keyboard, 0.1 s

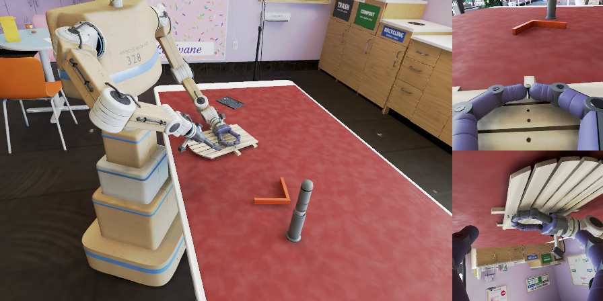R -37 652 1043, 42 65 64, -73 -19 66, 110, tips 0 -64 146, 0 63 147. L 84 731 1139, 53 19 -82, -84 0 -54, 2, tips 0 10 130, 0 -8 131. Base. Camera 758, 3 56 83, 100 -6 0

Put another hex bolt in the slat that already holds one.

L> z7
